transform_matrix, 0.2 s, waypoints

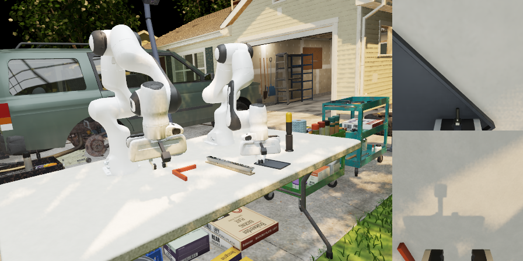R 570 -432 160, -13 4 -99, -26 -97 -1, 24. L 524 166 17, 6 -5 -100, -63 -78 0, 6. Camera 1389 -882 447, -78 60 -19, 62 78 -8
right matrix: 0.957 -0.259 -0.128 0.570 -0.256 -0.966 0.039 -0.432 -0.134 -0.005 -0.991 0.160; gripper: 0.024
left matrix: 0.773 -0.631 0.064 0.524 -0.629 -0.775 -0.054 0.166 0.084 0.002 -0.997 0.017; gripper: 0.006

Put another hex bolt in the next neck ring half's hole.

left matrix: 0.773 -0.631 0.064 0.523 -0.629 -0.775 -0.054 0.166 0.084 0.002 -0.996 0.032; gripper: 0.012
